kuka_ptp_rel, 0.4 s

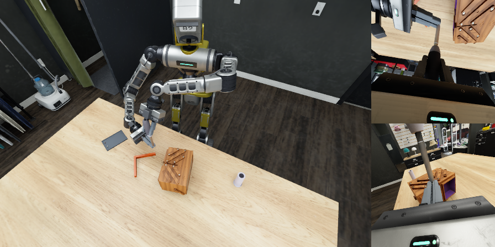R joints 24 35 -32 92 -67 35 -71, 533 -85 191, 50 86 -9, 87 -50 0, 2. L joints 109 5 -98 81 -100 68 -119, 541 -78 331, 52 -18 -83, 33 94 0, 29. Torso joints 426. Base. Camera 969 240 1000, -60 -18 -78, -25 97 -3

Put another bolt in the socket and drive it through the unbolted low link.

R: PTP_REL {A1 -0.51, A2 -0.67, A3 0.37, A4 -0.98, A5 0.47, A6 0.50, A7 -1.54}
R: GRIP(0.0)
L: GRIP(19.5)
